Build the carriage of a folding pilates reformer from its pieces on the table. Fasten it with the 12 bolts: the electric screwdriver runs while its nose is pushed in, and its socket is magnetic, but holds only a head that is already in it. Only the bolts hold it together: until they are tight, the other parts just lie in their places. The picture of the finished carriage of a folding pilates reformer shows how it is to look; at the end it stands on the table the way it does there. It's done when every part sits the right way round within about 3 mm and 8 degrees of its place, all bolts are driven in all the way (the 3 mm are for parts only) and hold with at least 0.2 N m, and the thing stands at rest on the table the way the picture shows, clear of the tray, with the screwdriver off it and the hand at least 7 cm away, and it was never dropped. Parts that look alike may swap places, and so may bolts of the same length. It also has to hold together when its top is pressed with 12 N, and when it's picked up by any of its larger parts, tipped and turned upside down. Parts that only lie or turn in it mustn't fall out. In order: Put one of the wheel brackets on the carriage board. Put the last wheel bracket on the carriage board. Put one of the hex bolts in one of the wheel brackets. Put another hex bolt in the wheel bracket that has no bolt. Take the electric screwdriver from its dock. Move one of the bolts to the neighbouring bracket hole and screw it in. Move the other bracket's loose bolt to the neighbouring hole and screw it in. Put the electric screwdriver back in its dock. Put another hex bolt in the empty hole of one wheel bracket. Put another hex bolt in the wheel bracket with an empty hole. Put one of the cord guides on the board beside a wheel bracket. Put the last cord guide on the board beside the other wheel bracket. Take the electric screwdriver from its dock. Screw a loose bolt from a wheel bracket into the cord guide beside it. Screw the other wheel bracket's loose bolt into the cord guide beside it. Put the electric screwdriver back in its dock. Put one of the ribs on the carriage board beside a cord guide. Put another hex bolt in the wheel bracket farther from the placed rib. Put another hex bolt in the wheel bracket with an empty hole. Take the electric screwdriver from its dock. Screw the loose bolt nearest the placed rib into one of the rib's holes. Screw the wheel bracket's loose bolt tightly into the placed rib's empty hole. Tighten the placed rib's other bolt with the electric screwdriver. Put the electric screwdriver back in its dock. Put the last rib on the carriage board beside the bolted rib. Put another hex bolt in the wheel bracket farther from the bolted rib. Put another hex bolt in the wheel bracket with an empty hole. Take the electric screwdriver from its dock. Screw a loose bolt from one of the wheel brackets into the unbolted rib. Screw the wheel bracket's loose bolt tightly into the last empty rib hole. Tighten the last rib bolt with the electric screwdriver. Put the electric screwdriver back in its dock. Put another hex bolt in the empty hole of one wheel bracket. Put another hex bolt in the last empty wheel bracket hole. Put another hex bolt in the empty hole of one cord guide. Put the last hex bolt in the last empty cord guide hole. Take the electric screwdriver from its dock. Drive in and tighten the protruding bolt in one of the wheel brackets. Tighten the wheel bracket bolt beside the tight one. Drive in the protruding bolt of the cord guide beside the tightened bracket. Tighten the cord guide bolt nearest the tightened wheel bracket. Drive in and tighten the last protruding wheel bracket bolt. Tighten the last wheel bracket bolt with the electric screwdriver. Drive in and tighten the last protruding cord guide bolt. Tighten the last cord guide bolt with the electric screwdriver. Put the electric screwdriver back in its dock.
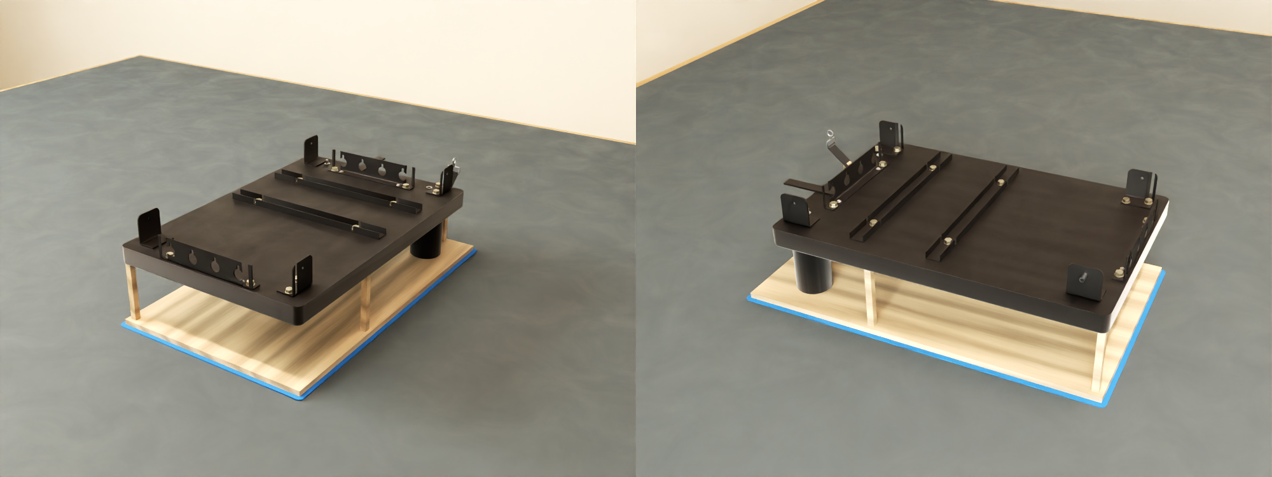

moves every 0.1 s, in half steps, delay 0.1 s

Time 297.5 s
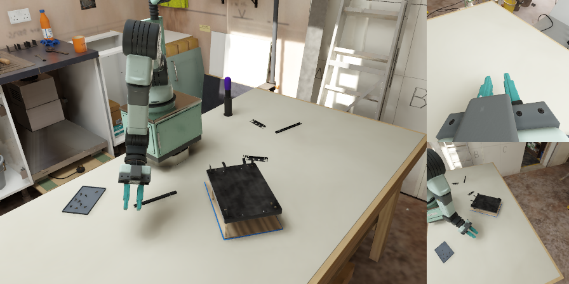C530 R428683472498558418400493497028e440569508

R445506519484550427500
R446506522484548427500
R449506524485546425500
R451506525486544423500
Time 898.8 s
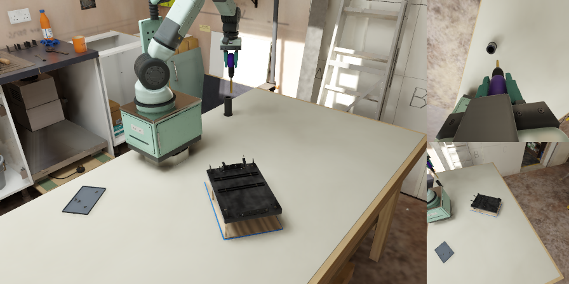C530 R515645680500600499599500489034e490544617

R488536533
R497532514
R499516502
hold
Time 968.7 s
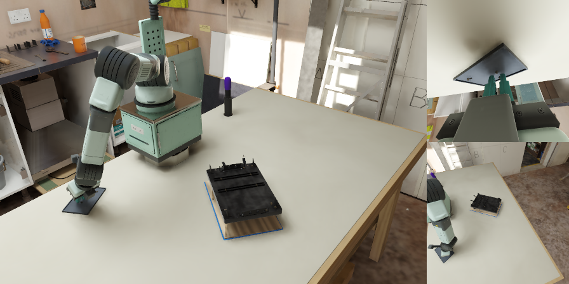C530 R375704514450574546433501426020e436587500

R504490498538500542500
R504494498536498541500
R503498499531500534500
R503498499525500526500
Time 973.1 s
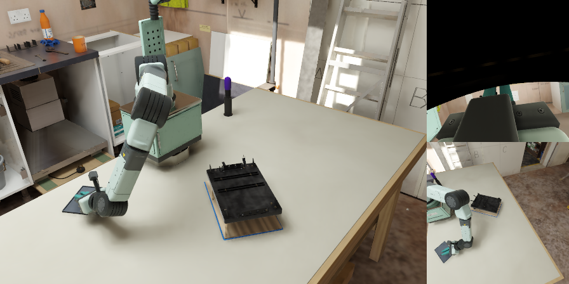C530 R376703514430534563433500426012e452612497

R500510500
R500508500
R500506500
R500506500
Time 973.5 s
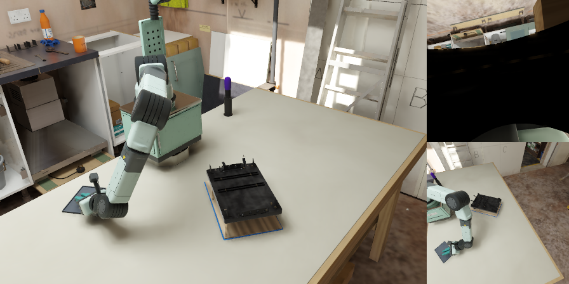C530 R376705514430534563433500426012e452614497

R500504500
R500504500
hold
hold
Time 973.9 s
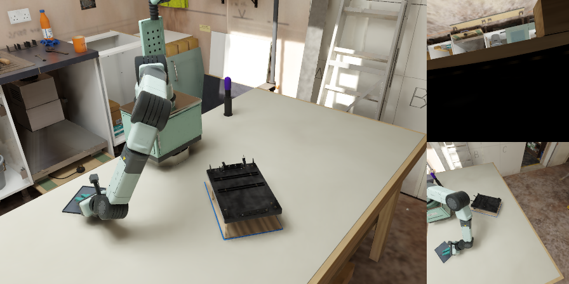C530 R376706514430534563433500426012e451614497

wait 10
R500500500500500500488
hold
hold
hold
hold
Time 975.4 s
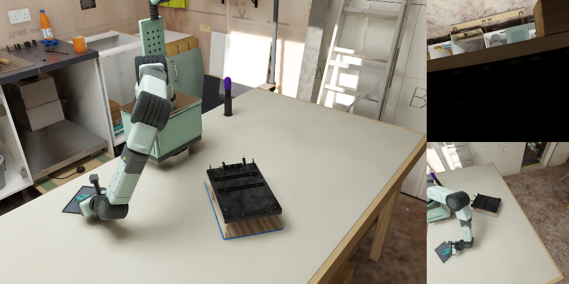C530 R376706514430534563433500426006e451614497

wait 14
R500492500
R502476501501500498500
R513460498499500495500
R535452495496498491500
R561454493495498485500
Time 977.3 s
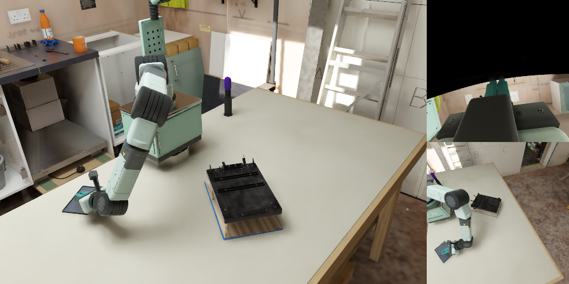C530 R377700514431537562433501426006e454605498

R586460491493498480500
R597468491491498476500
R604474490489498475500
R608478492488496472500
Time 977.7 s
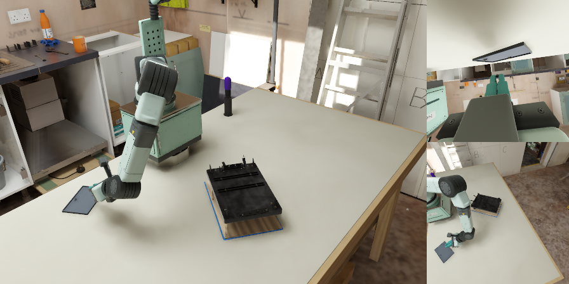C530 R398691512437552557436507424006e460587503

R610482493487494470500
R609482495487494467500
R606484496487494467500
R607484499486492469500
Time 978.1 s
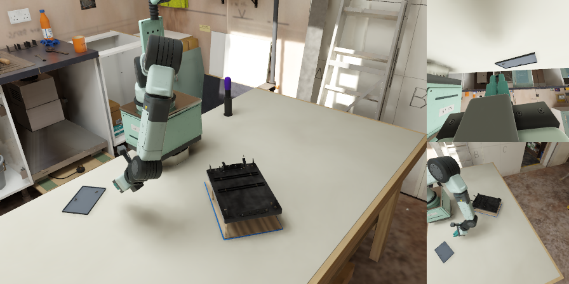C530 R418688511446568550441512420006e463571511

R606484500484492468500
R606484503484492468500
R601484505484492468500
R603484506483490470500
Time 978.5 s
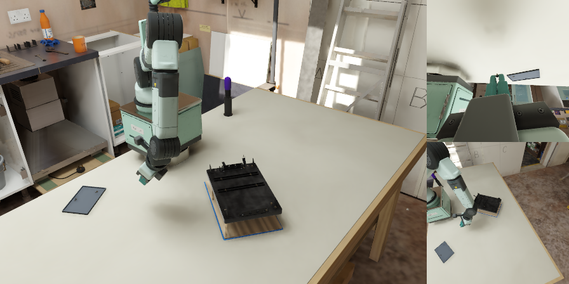C530 R440685512461584539450516415006e463558520

R602482507483488470500
R602482510483488470500
R605482514481490469500
R608482516480488470500
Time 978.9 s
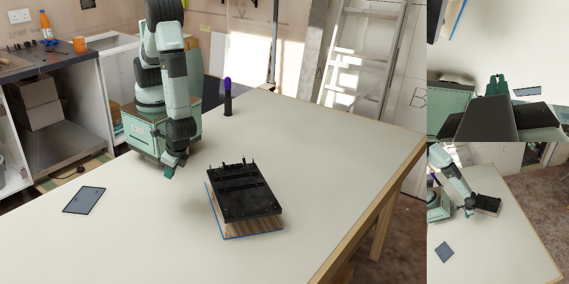C530 R462681514478594525461515409006e463549529

R607482517481488473500
R608482520483488474500
R606482524483488477500
R605484525484490479500
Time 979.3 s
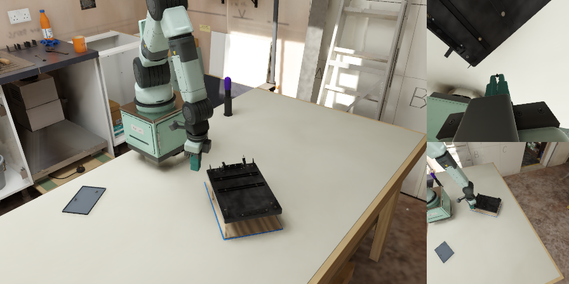C530 R485677518495599511471509405006e467543537

R606486528484490479500
R602490531487490483500
R599496533491490488500
R590504533493492492500
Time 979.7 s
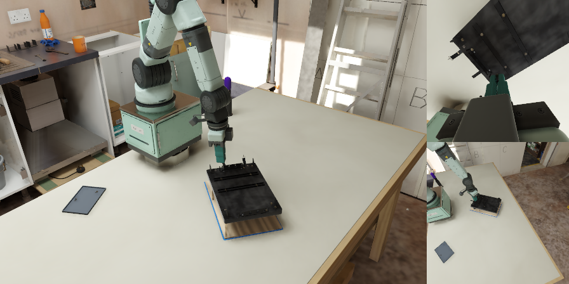C530 R506674525508600500479502402006e475542545

R570514526
R552524518498496499500
R529530510
R511526504
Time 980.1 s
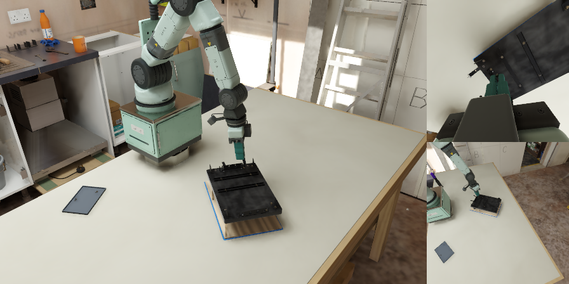C530 R520679530510599499483500401006e484546547

R502516501
hold
R500500500
hold
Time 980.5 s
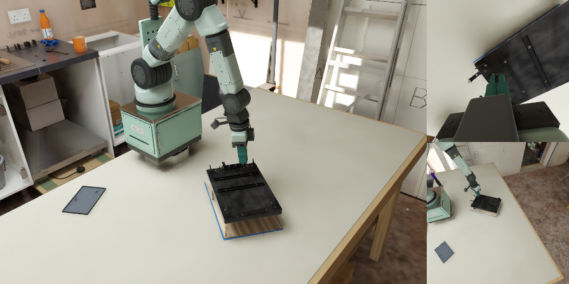C530 R521681530510599499483500401006e486548546

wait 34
R501500503
R502500513
R507502525
R510504538
R512506544
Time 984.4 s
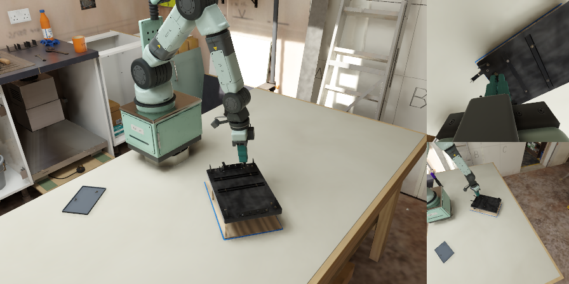C530 R522681534510599499483500401006e488547549

R511516536
R509530524
R507532511
R505526503
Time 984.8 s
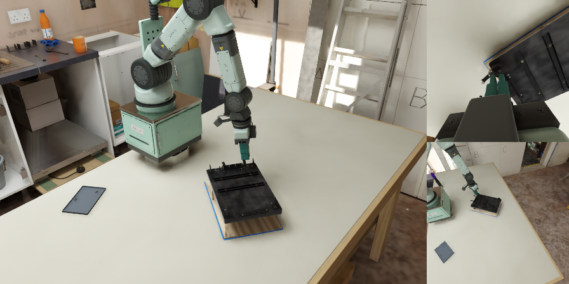C530 R524685540510599499483500401006e493551551

R504516500
R502510501
R500504500
R500502500
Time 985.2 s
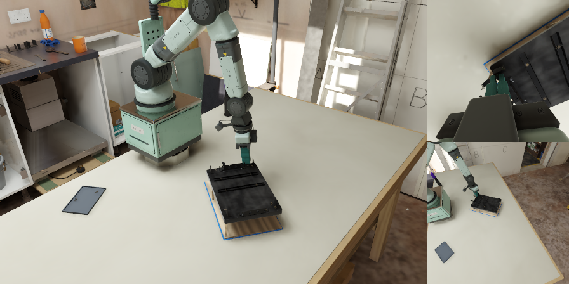C530 R524689541510599499483500401006e495552551

R500502500
R500504500
hold
hold
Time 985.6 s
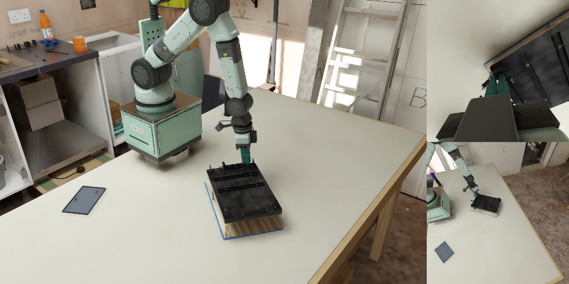C530 R524689541510599499483500401006e496553550

hold
hold
hold
hold
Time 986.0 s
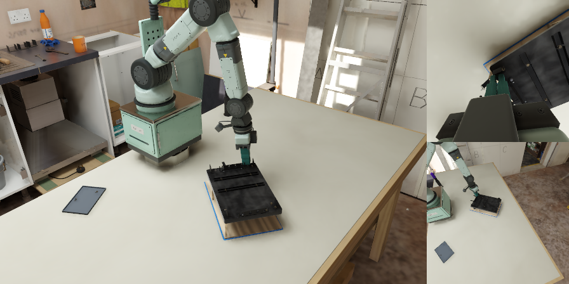C530 R524689541510599499483500401006e496553550

hold
hold
hold
hold
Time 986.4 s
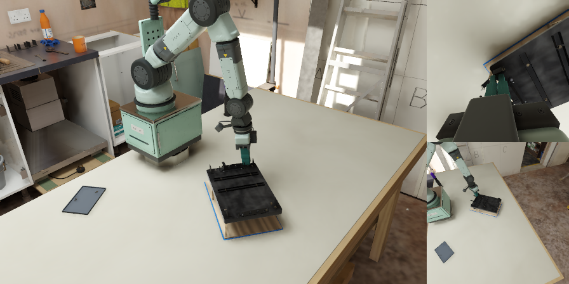C530 R524689541510599499483500401006e496553550

hold
R498500499
R497502498
hold
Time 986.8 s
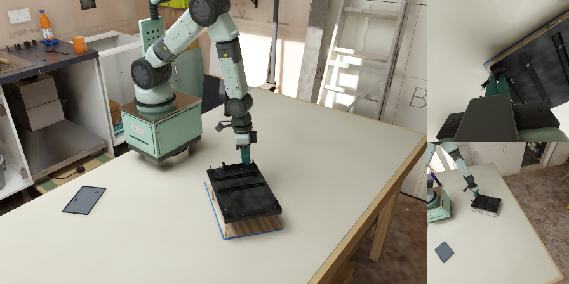C530 R524689540510599499483500401006e495553550

R500504500
R500504500
R500504500
hold
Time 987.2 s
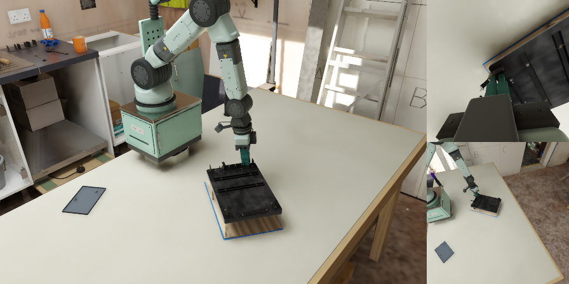C530 R524690540510599499483500401006e496553550

hold
hold
hold
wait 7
R500502500500500500515
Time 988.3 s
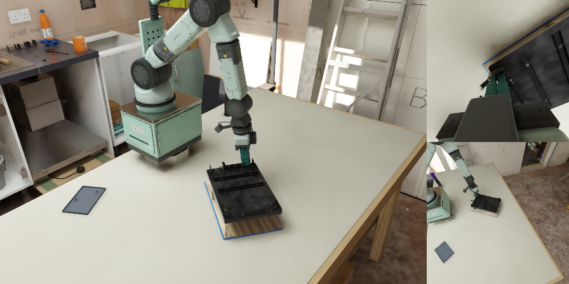C530 R524690540510599498483500401006e496553550

R500502500500500500506
hold
hold
hold
R500498500
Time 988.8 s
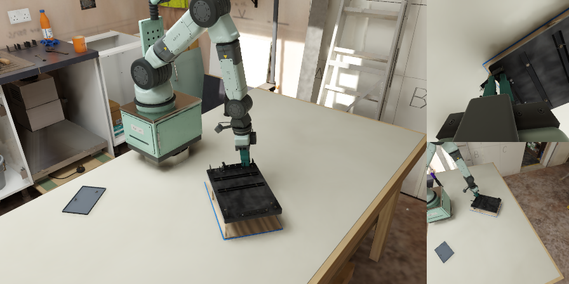C530 R524690540510599498483500401012e496554550

R500494500
R499488502
R499484502
R497478501
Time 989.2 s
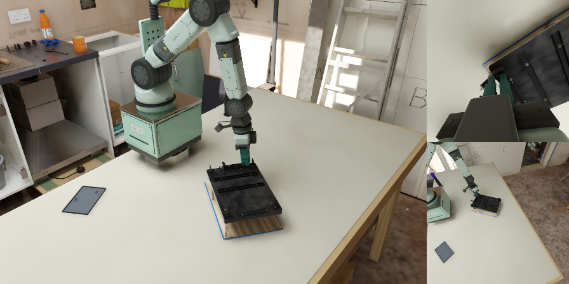C530 R524688540510599498483500401012e495552551

R496476500500500500518
R497480501
R500484500
hold
